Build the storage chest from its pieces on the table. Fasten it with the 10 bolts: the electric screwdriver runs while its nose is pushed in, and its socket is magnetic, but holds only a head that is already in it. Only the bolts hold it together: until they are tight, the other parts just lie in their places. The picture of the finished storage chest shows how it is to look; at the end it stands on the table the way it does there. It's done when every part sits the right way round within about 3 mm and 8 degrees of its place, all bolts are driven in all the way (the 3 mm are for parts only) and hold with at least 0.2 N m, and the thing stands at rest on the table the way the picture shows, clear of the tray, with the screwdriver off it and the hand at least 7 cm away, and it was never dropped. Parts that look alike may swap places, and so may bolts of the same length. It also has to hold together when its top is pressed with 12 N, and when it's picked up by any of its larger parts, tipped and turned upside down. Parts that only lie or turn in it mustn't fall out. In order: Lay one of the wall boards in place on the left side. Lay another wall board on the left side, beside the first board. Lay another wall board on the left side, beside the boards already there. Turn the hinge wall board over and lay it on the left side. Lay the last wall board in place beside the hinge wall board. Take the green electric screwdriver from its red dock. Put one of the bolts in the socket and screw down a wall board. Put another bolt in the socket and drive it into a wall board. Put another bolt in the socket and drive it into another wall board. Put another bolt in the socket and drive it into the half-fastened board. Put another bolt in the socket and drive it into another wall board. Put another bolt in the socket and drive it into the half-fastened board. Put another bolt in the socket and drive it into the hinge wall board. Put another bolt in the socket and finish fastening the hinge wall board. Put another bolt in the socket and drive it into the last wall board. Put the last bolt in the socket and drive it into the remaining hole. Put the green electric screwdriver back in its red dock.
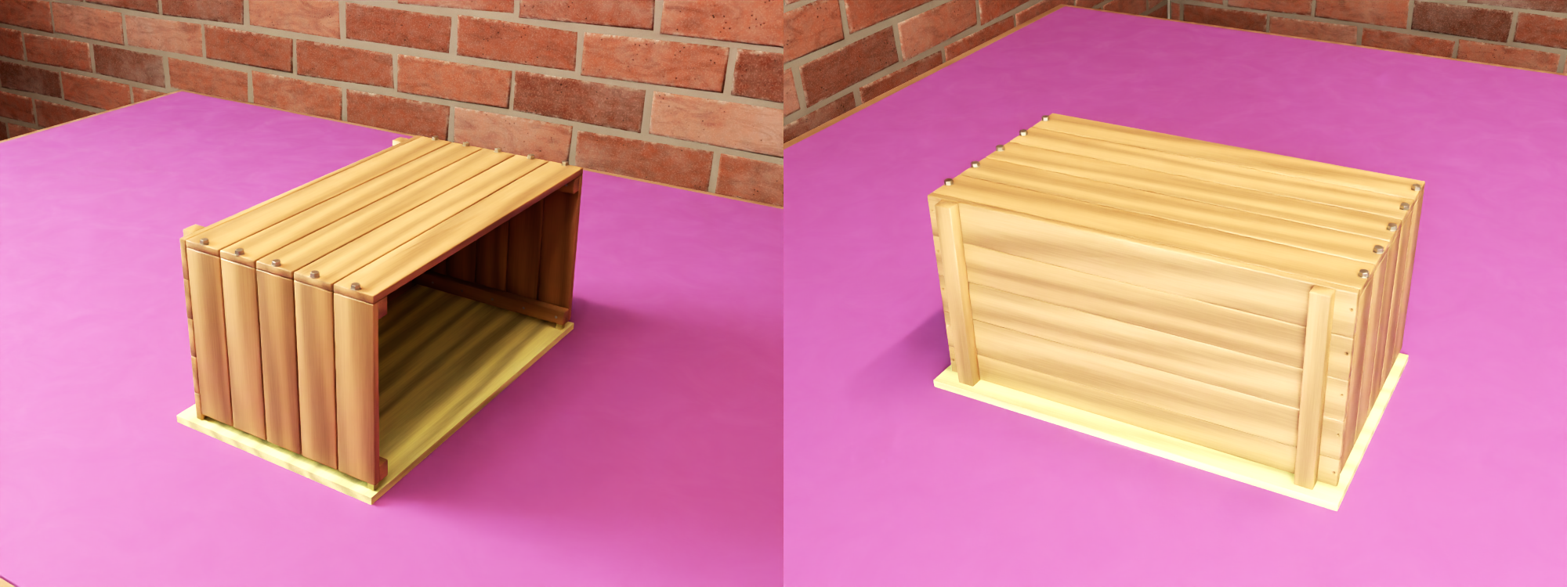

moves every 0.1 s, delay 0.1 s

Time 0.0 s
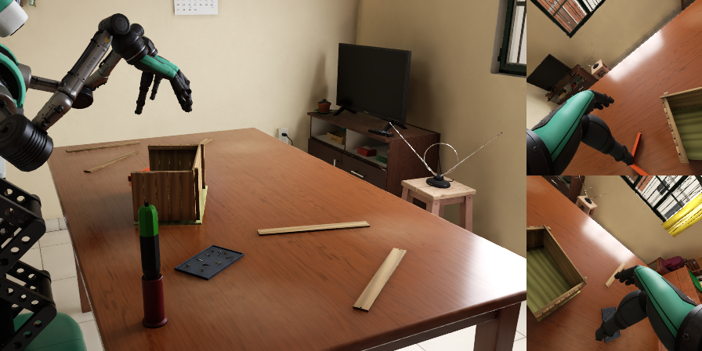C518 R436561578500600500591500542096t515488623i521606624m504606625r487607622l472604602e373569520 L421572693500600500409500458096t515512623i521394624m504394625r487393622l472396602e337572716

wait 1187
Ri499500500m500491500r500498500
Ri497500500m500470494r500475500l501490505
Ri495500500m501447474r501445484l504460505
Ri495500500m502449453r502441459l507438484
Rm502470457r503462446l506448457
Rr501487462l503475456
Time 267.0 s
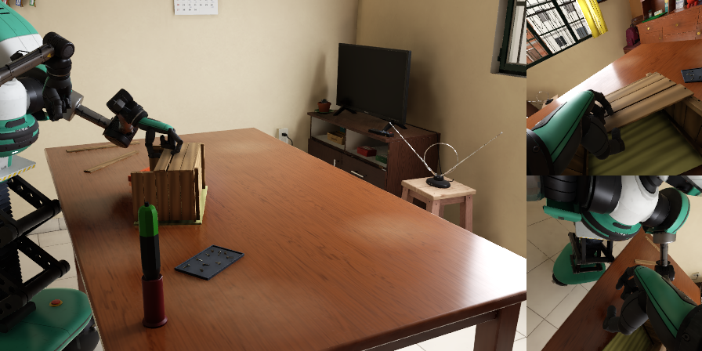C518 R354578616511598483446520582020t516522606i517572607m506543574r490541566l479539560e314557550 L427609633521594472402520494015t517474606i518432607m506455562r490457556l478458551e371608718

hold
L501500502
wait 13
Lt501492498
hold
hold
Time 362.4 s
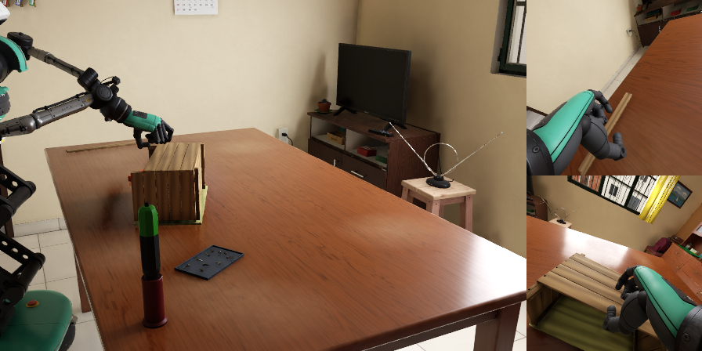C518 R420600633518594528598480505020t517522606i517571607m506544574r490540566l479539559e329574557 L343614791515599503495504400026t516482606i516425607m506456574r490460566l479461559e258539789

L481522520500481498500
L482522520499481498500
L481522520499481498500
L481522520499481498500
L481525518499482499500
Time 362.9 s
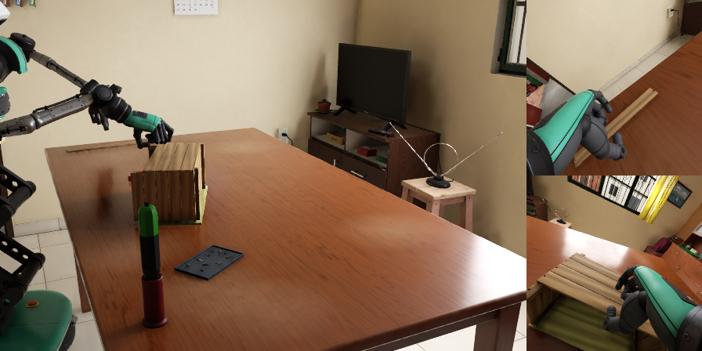C518 R420600633518594528598480505020t517522606i517571607m506544574r490540566l479539559e329574557 L334626802516598507529502404026t516482606i516425607m506456574r490460566l479461559e259540789

L483528515499484499500
L489526510500490499500
L495520506500496500500
L499511502
L500504501
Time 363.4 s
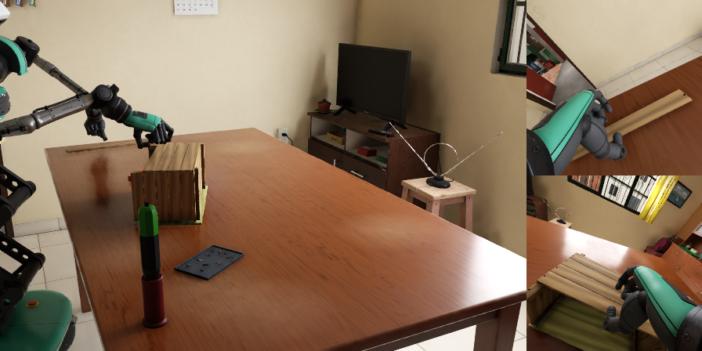C518 R420600633518594528598480505020t517522606i517571607m506544574r490540566l479539559e329574557 L327639809516598510550500413026t516482606i516425607m506456574r490460566l479461559e262545790

hold
hold
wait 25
L500501499
L500506499
L500512498
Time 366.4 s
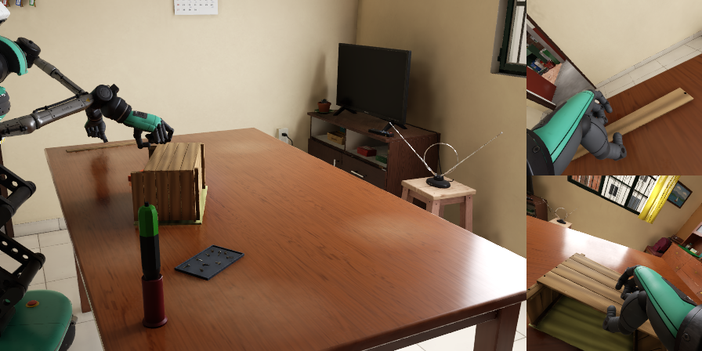C518 R420600633518594528598480505020t517522606i517571607m506544574r490540566l479539559e329574557 L327640809516598510549500413026t516482606i516425607m506456574r490460566l479461559e262545790

L501514498
L501512499
L500509499
L499506499
hold
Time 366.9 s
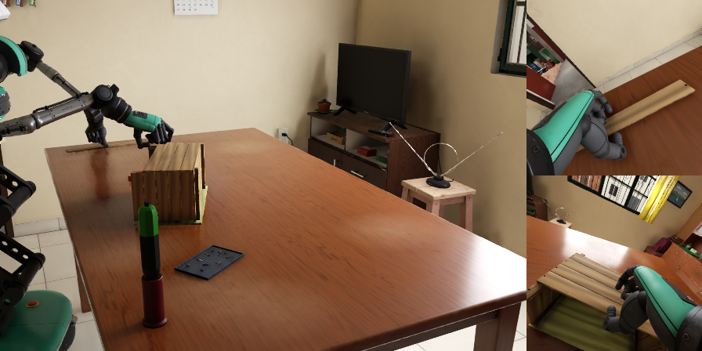C518 R420600633518594528598480505020t517522606i517571607m506544574r490540566l479539559e329574557 L327646808516598510549500413026t516482606i516425607m506456574r490460566l479461559e265549790

L499501500
hold
hold
hold
hold
hold
Lt499500500
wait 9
Lt499497500i500503500
Lt500498500i500502500
Lt500494499i501505499m500500498r500500498l500500498
Lt501491498i501507498m500500497r500500497
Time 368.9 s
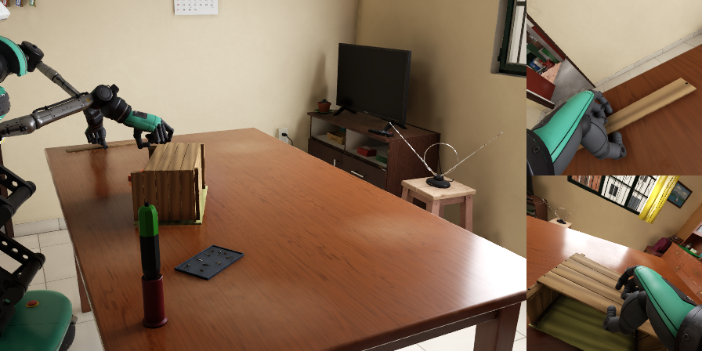C518 R420600633518594528598480505020t517522606i517571607m506544574r490540566l479539559e329574557 L327647808516598509549500413024t516480606i517427607m506456574r490460566l479461559e265549790

Lt501490498i501508498m500500497r500500497l500500497
Lm500500497r500500497
Lt501494499i501506499m500500497r500500497l501500498
Lt501493498i501507498m500500497r500500497l501499498
Lt501492498i501508498m500500497r500500497l500499498
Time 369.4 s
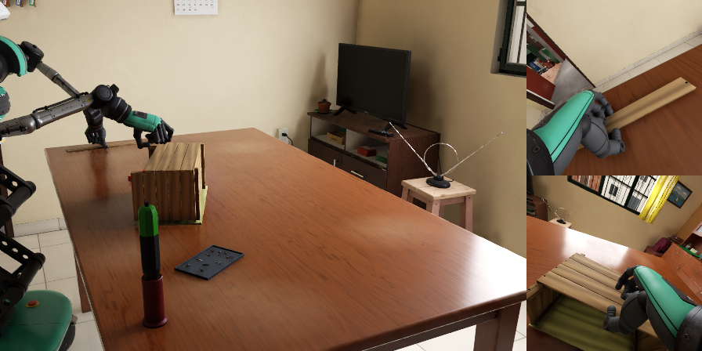C518 R420600633518594528598480505020t517522606i517571607m506544574r490540566l479539559e329574557 L327647808516598510549500413016t517475606i517432606m506456570r490460562l479461556e265549790

Lt500491498i501509498m500500497l500500498
Lm500500497r500499497l500500498
Lt501491497m500500497l500499498
hold
Lm500499498r500499499
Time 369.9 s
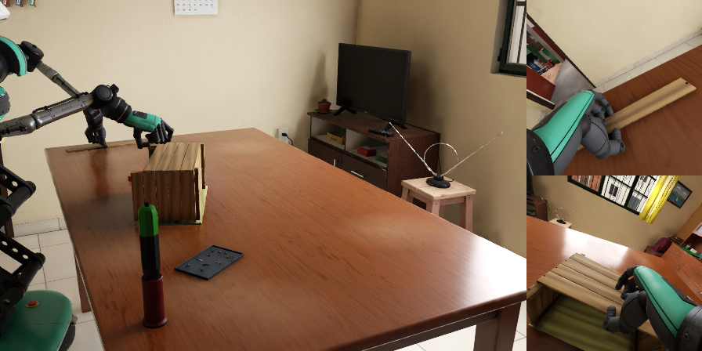C518 R420600633518594528598480505020t517522606i517571607m506544574r490540566l479539559e329574557 L327647808516598510549501413015t517475606i517432607m506456565r490459558l479460552e265549790

Lr500499499l500499499
hold
Lr499499499
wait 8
Li502509496
hold
hold
Lt500491497
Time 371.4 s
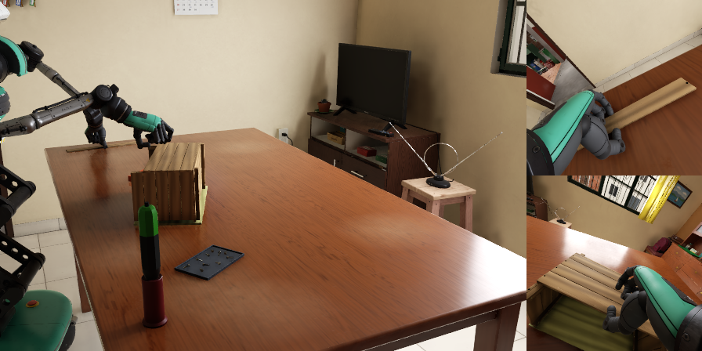C518 R420600633518594528598480505020t517522606i517571607m506544574r490540566l479539559e329574557 L327647808516598510550500413016t517475606i518432607m506455563r489457556l479458551e265549790

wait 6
R500499500 L501500500
R500493501 L501494500
R500484501 L501486500
R500473501 L501478497499503500500
R500464499 L502474493498508500500
R501457499 L505479490497513501500
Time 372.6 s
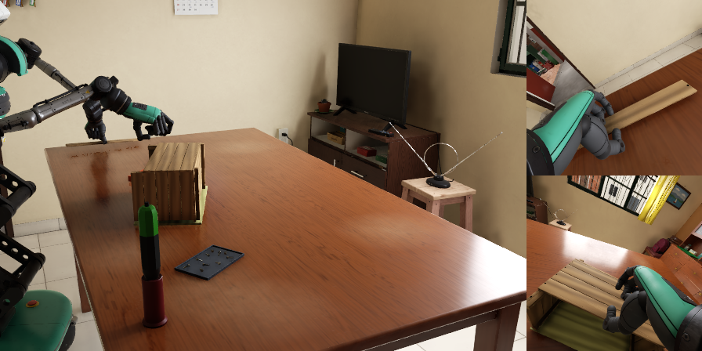C518 R420592634518594528598480505020t517522606i517571607m506544574r490540566l479539559e330572557 L327641807516598508547500412016t517475607i518432607m506455563r489457556l479458551e263546790

R502454500 L507487488496517501500
R502453501 L508494487496519502500
R501451501e512481507 L508496487496519502500
R500449500 L507496488495519502500
R499449499 L507495487495519501500i501508497e492494498
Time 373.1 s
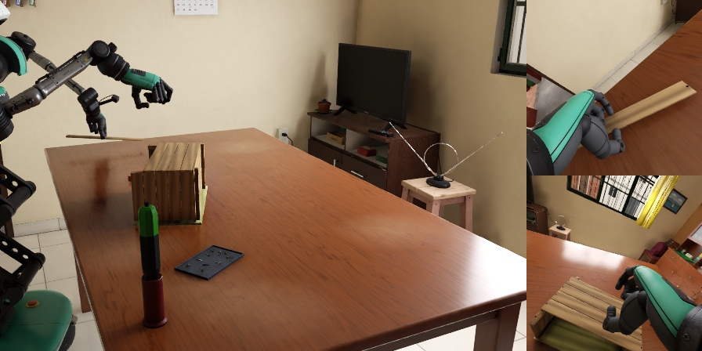C518 R421568634518594528598480505020t517522606i517571607m506544574r490540566l479539559e335565560 L331635800514599497518494402016t517475607i518432607m506455563r489457556l479458551e259540789

R498454498 L507496486496519501500
R498458499 L508495486496519501500
R499469499 L508496485495519502500
R501478500 L509495483495519501500
R501489500 L510495480496519501500
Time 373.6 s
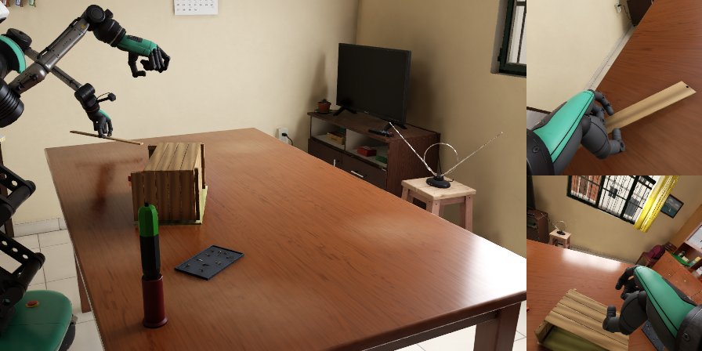C518 R420547633518594528598480505020t517522606i517571607m506544574r490540566l479539559e340555565 L335633793508598485484486402016t517474607i518432607m506455563r489457556l479458551e256537788

L512494478496519500500
L514493474496519500500
L515491470496519499500
L517490466497519499500
L518489464497518498500
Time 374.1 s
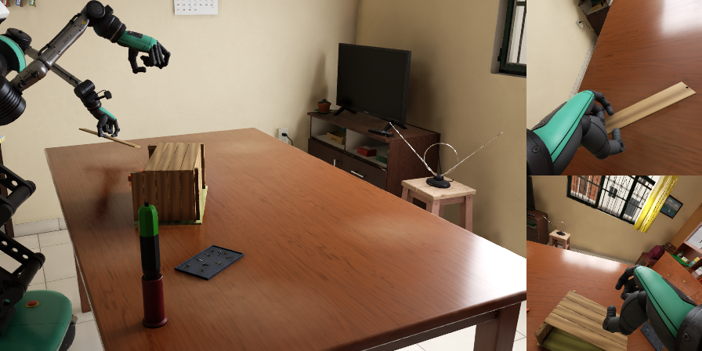C518 R420545633518594528598480505020t517522606i517571607m506544574r490540566l479539559e341554566 L342630779501597476452480415016t517474607i518432607m506455563r489457556l479458551e256536788

L520489460498516497500
L521489459498513497500
L521489459499511497500
L520489460499510496500
L520490459499510496500
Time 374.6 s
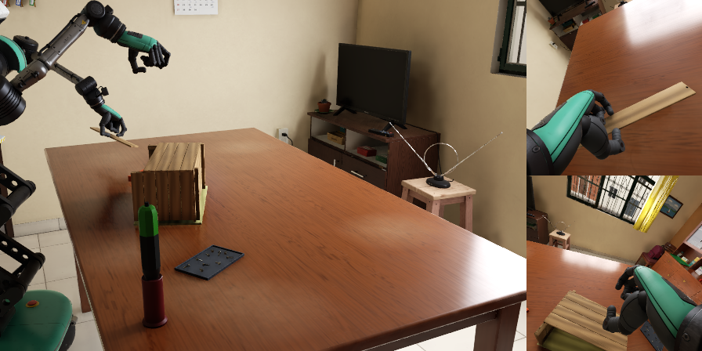C518 R420546633518594528598480505020t517522606i517571607m506544574r490540566l479539559e341554566 L352624758499597474431481430016t517474607i518432607m506455563r489457556l479458551e262543790

L521490459499509496500t501491497
L521490457499509496500
L521490456499509495500
L521490457499509495500t501491496
L520489459499509496500
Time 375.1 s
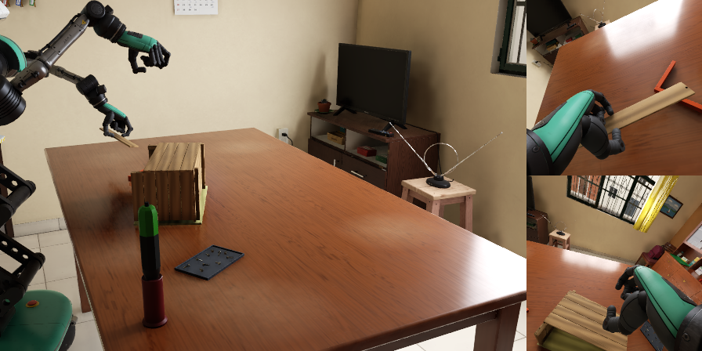C518 R420546633518594528598480505020t517522606i517571607m506544574r490540566l479539559e341554566 L363619736502596472419485443016t517474607i518432607m506455563r489457556l479458551e274556790

L519489460499509496500
L519489460499509496500e533521488
L519490460499509496500
L519491459499509496500
L519491459499508496500
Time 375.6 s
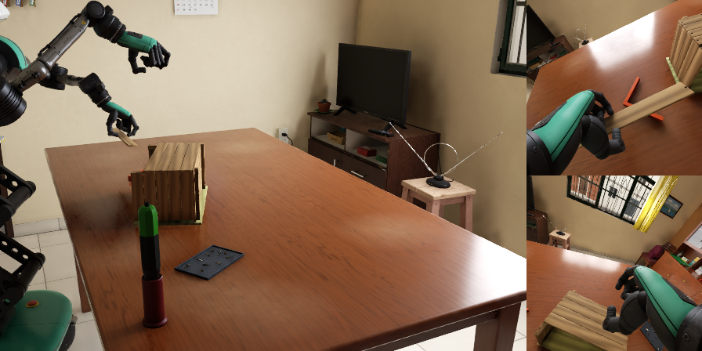C518 R420546633518594528598480505020t517522606i517571607m506544574r490540566l479539559e341555566 L373614715504596471410490457016t517474606i518432607m506455563r489457556l479458551e291568785

L520490459500508495500
L519490458500508495500t501491497
L518490457500509495500e532509476
L518490458500508496500
L519489459500507496500
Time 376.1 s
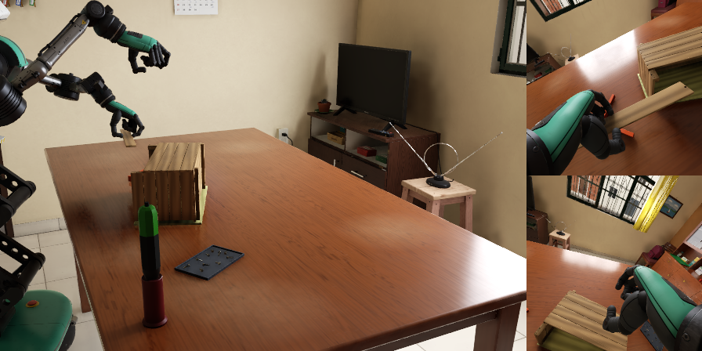C518 R420546633518594528598480505020t517522606i517571607m506544574r490540566l479539559e341554566 L383609693506595470404497471015t517474607i518432607m506455563r489457556l479458551e308577773

L518488459500507496500
L517487459500507495500
L518488459501506495500e527498469
L519490458501505495500
L519490457502504495500
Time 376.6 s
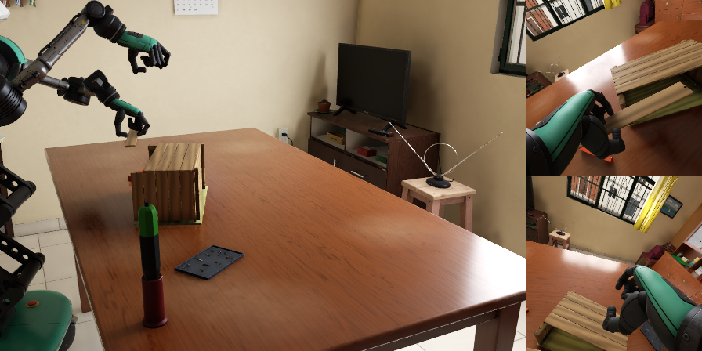C518 R420546633518594528598480505020t517522606i517571607m506544574r490540566l479539559e341554566 L393603672509595470402504483015t517474607i518432607m506455563r489457556l479458551e323578758

L517490456502504495500
L516489457502504495500
L515489458502503495500e518490463
L517489459502503495500
L519490460503503494500
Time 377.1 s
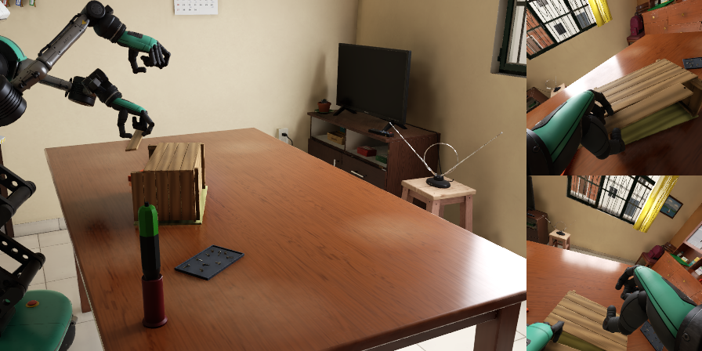C518 R420545633518594528598480505020t517522606i517571607m506544574r490540566l479539559e341554566 L402598650515595473401513490015t517474607i518432607m506455563r489457556l479458551e334575738

L518494460503502495500
L517498460502502495500
L512506472
R500499500 L505513487500501498500e500500489
L501511498t501490496i501510496
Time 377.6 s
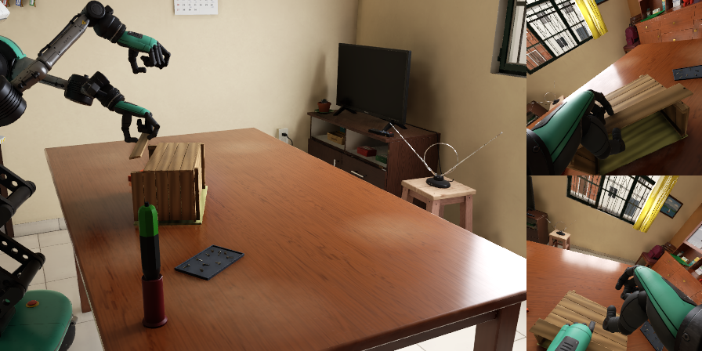C518 R421546633518594528598480505020t517522606i517571607m506544574r490540566l479539559e341554566 L411598632520595477402519495015t517474607i518432607m506455563r489457556l479458551e339571719

hold
hold
hold
L500500500
Lt500490496
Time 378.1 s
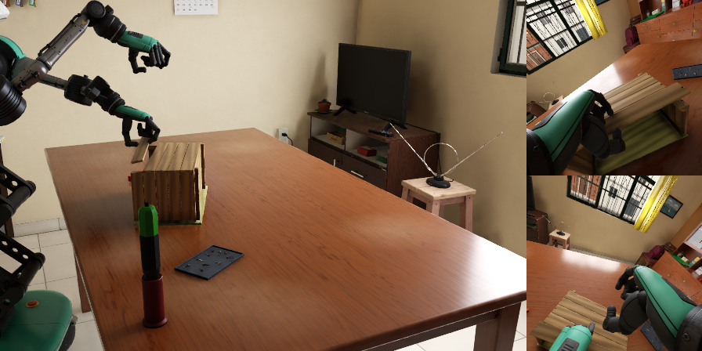C518 R421546633518594528598480505020t517522606i517571607m506544574r490540566l479539559e341554566 L411600631521595476402520495015t518474607i517432607m506455563r489457556l479458551e339571719

hold
hold
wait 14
Lt500490496
hold
hold
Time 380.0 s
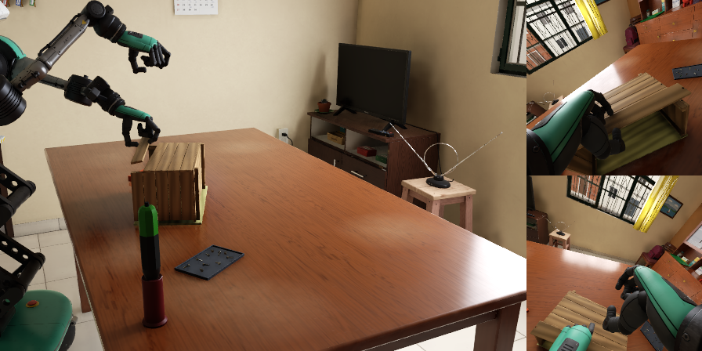C518 R421545633518594528598480505020t517522606i517571607m506544574r490540566l479539559e341554566 L411600632521595476402520495015t517474607i517432607m506455563r489457556l479458551e339572719

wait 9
Lt500490496
hold
hold
hold
hold
hold
hold
hold
hold
L500501501
L499506502499500500500
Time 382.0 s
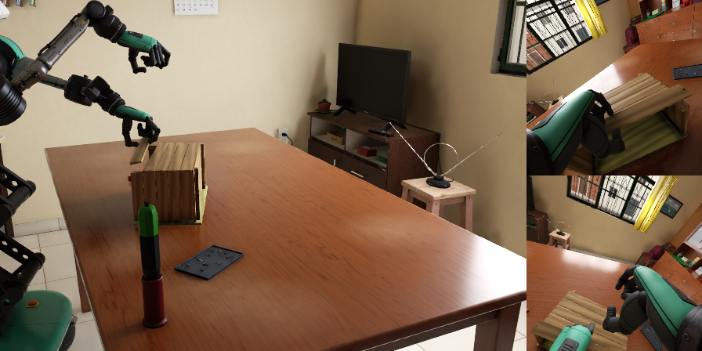C518 R421545633518594528598480505020t517522606i517571607m506544574r490540566l479539559e341554566 L411600632521595476402520495015t517474607i517432607m506455563r489457556l479458551e339572719

L499511503497500500500
L499515503496501500500
L498516502496501500500
L498513501497500499500
L499508500
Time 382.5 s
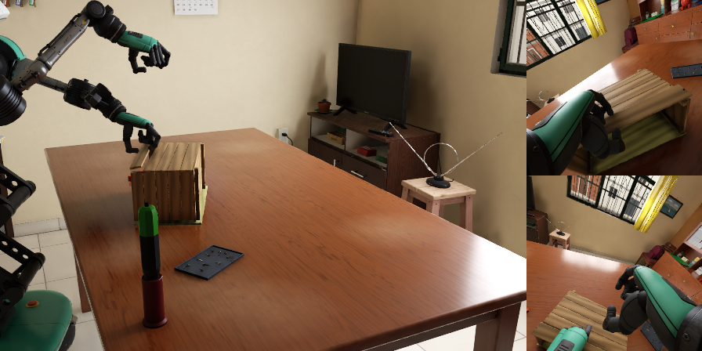C518 R421546633518594528598480505020t517522606i517571607m506544574r490540566l479539559e341554566 L410606632520594472402520495015t517474607i517432607m506455563r489457556l479458551e337576721

L500505499499500500500
L500504499
L500503500
hold
Lt500490497
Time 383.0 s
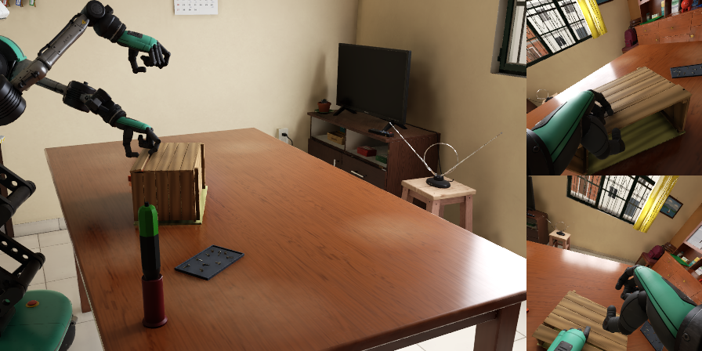C518 R420545633518594528598480505020t517522606i517571607m506544574r490540566l479539559e341554566 L410608632521593470402520494015t517474606i517432608m506455563r489457556l479458551e337577722

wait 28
Li502511495
hold
hold
hold
hold
hold
hold
hold
Lt499491497
hold
hold
hold
hold
hold
hold
Lt499492498i502509496
Lt499494499i502507497
Lt499496499i501506497
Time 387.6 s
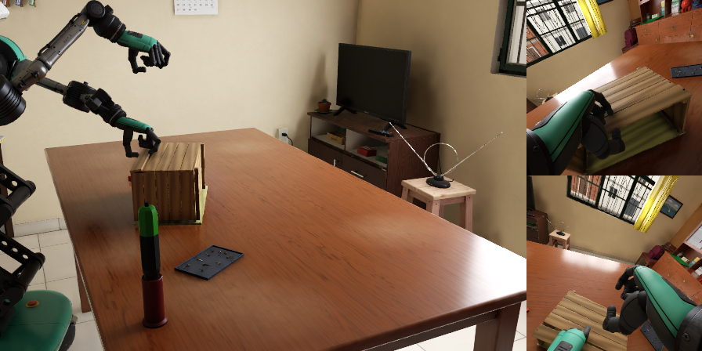C518 R420545633518594528598480505020t517522606i517571607m506544574r490540566l479539559e341554566 L410608632521593470402520494015t517474606i517432607m506455563r489457556l479458551e337577722

Li500504498
Lt499497499i500503499m500500502r500500501l500501501
Lt500498499m500501503r500501503l500501502
Lt500499500i500502500r500500502
R500500500 Li500501500m500500499r500500499l500499500
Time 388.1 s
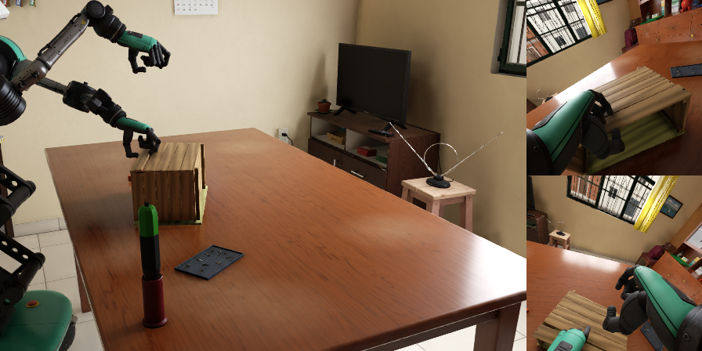C518 R421545633518594528598480505020t517522606i517571607m506544574r490540566l479539559e341554566 L410608632521593470402520494015t517474606i517432607m506456565r490458558l478459552e337578722

Lt500501500i500499500m500499497l500499499
L499500500t500502500
Lt500503500i500498499l500500499
hold
Li500499500m500500501r500500501l501500500
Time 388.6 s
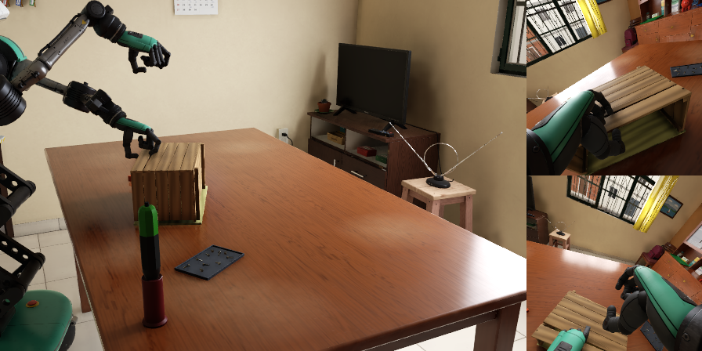C518 R421546633518594528598480505020t517522606i517571607m506544574r490540566l479539559e341554566 L410609632521593470402520494019t517476606i517430607m506455563r490458557l478458551e336578722

Lt500501500m500501505r500500502l501501504
Li500499501m500500506r500502506l500501503
L501499500m500500506r500501504l500502505
L502498500m500500506l500501503
L503498500m500501505r500500502l500500503
Ll500500502
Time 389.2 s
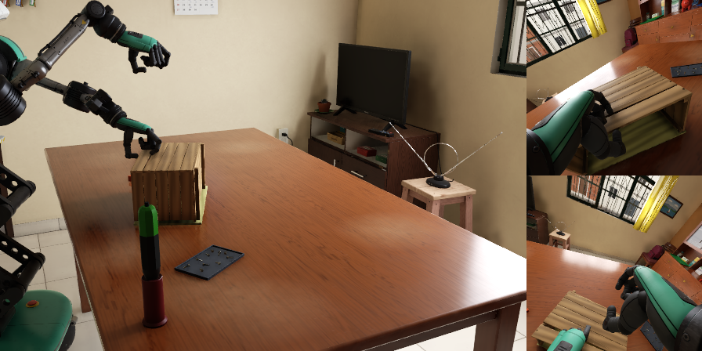C518 R421546633518594528598480505020t517522606i517571607m506544574r490540566l479539559e341554566 L411609632521593470402520494020t517478606i517429608m506456570r490459562l478460556e337577722

L502499500r500500502
Lm500500501r500500502
L502499500r500500502l501500501
L502499500
L503499500r500500501
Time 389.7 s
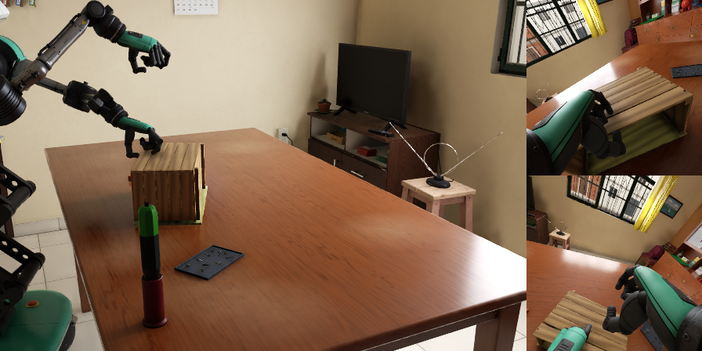C518 R421546633518594528598480505020t517522606i517571607m506544574r490540566l479539559e341554566 L412608632521593470402520494020t517478606i517429608m506456574r490459565l478460558e337577721

L502500500
hold
hold
L499500501t500499500
L497500501
hold
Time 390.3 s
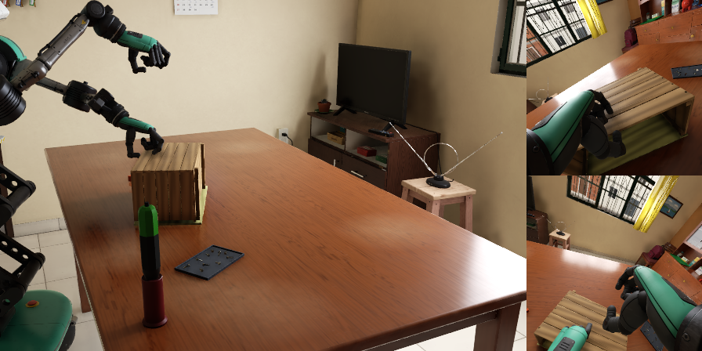C518 R420545633518594528598480505020t517522606i517571607m506544574r490540566l479539559e341554566 L412608632521593470402520494020t517478606i517429608m506456574r490459565l479460559e337577721

hold
hold
Ll500501501
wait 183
L500499500
L500492500
L500484501
L499480500e505490502
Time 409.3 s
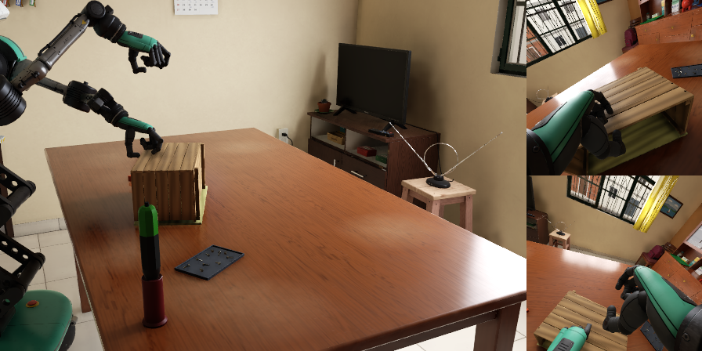C518 R421546633518594528598480505020t517522606i517571607m506544574r490540566l479539559e341554566 L412607633521593470402520494020t517477606i517429608m506456574r490459566l479461560e337577721

L500481500
L500487500
hold
hold
hold
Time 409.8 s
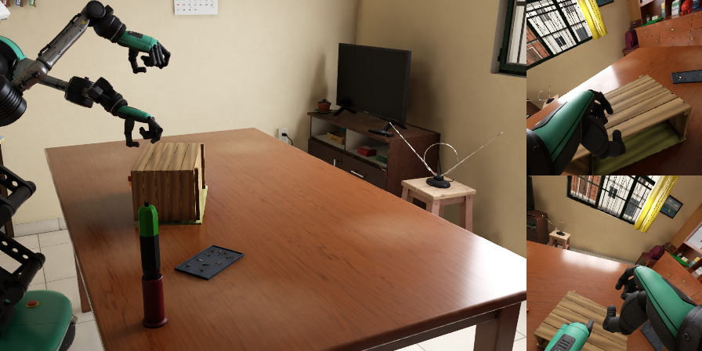C518 R421545633518594528598480505020t517522606i517571607m506544574r490540566l479539559e341554566 L412600633521593470402520494020t517477606i517429608m506456574r490459566l479461560e338573721

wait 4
B500499500
B501496501
B502490502
B503484504
B504478505
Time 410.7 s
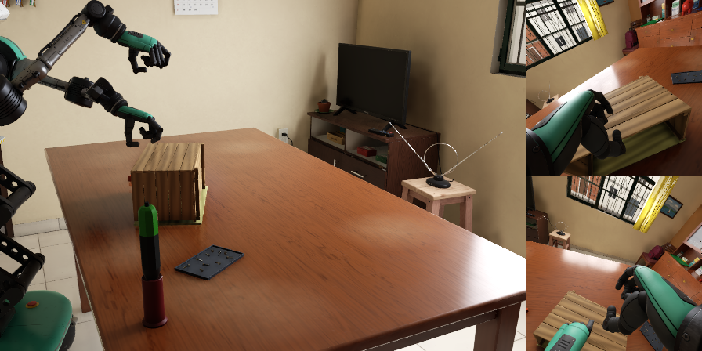C518 R421545632518594528598480505020t517522606i517571607m506544574r490540566l479539559e342554564 L412600632521593470402520494020t517477606i517429608m506456574r490459566l479461560e339573720

B505473506
B506467507
B507462509
B508457510
B509453510
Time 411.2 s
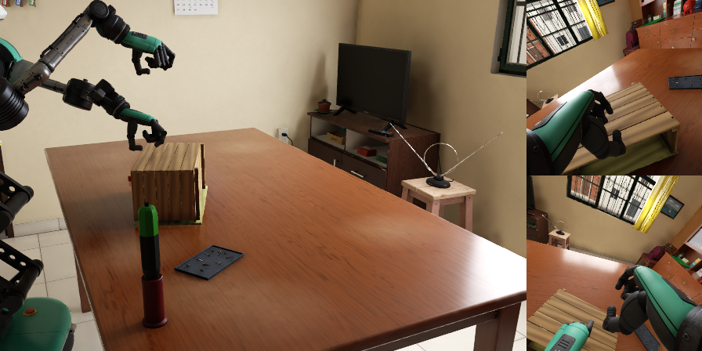C518 R426545621517594528598480507020t517522606i517571607m506544574r490540566l479539559e349554551 L417600621522593471402520492020t517477606i517429608m506456574r490459566l479461560e342573707

B510448511
B511444513
B512441514
B513438514
B513434514
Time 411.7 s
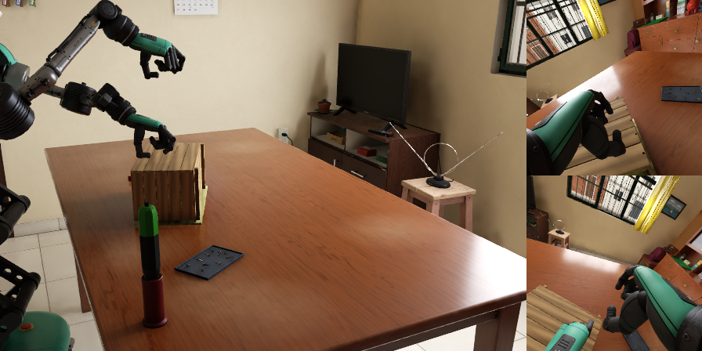C518 R436545601516594529597480512020t517522606i517571607m506544574r490540566l479539559e362554529 L427600600523593472403520488020t517477606i517429608m506456574r490459566l479461560e348573684

B513431515
B514430516
B515428516
B515427516
B514426517
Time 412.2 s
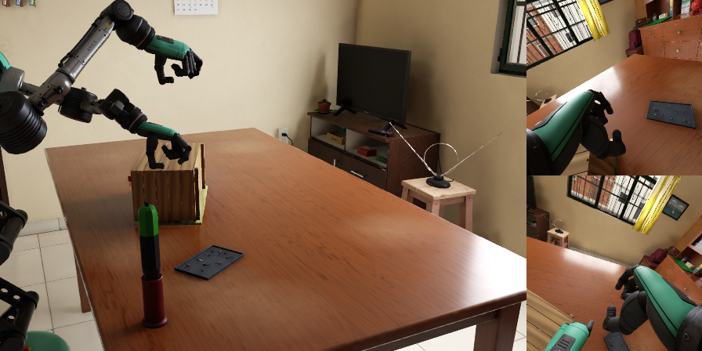C518 R450545576514594530596480517020t517522606i517571607m506544574r490540566l479539559e380554500 L442600575525593473404520482020t517477606i517429608m506456574r490459566l479461560e358573654

B514426517
B515426517
B515427516
B514428516
B514430516
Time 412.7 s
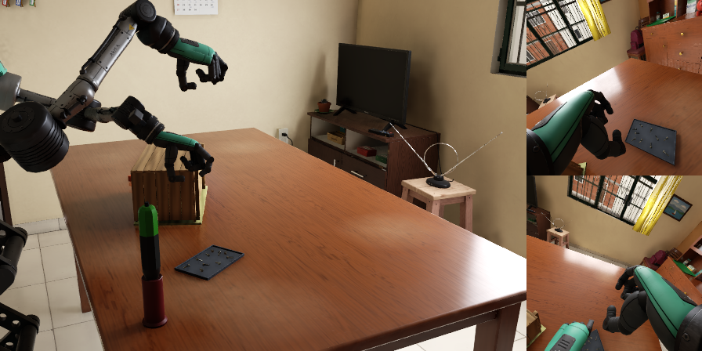C518 R467545551513594531595480523020t517522606i517571607m506544574r490540566l479539559e402554470 L459600549526593475405520477020t517477606i517429608m506456574r490459566l479461560e371573623

L499499500 B514432515
B513435514
B512437514
B511441514
B511444513
